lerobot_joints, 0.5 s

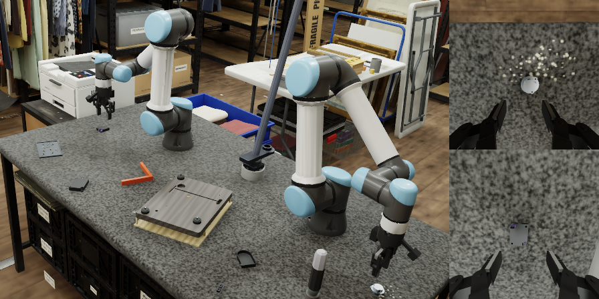R joints -83 -2 136 133 90 92, 238 -769 77, 1 -1 -100, 9 -100 1, 70. L joints -82 -11 141 130 90 8, 235 716 86, 0 0 -100, 100 0 0, 57. Camera 1482 1122 1032, -67 -59 -44, -69 72 9
{"right_j1.pos": -83.1, "right_j2.pos": -2.1, "right_j3.pos": 135.6, "right_j4.pos": 133.2, "right_j5.pos": 89.7, "right_j6.pos": 92.0, "right_grip.pos": 82, "left_j1.pos": -82.2, "left_j2.pos": -10.8, "left_j3.pos": 141.1, "left_j4.pos": 130.1, "left_j5.pos": 89.8, "left_j6.pos": 8.0, "left_grip.pos": 67}

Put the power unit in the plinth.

{"right_j1.pos": -83.1, "right_j2.pos": -1.5, "right_j3.pos": 135.6, "right_j4.pos": 134.3, "right_j5.pos": 89.9, "right_j6.pos": 92.7, "right_grip.pos": 77, "left_j1.pos": -82.2, "left_j2.pos": -10.8, "left_j3.pos": 141.1, "left_j4.pos": 130.1, "left_j5.pos": 89.8, "left_j6.pos": 8.0, "left_grip.pos": 67}
